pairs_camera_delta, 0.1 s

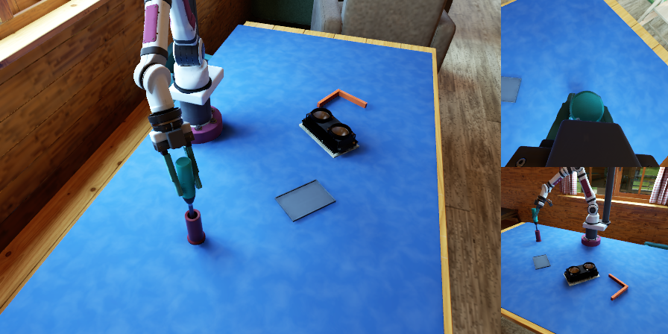R -137 44 813, 24 92 31, -87 35 -36, 33. Camera 814, 0 -71 -71

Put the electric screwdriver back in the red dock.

position x=-1 y=+25 z=+26 rotation rx=+0.2 ry=+0.0 rz=-0.1 grip=-33
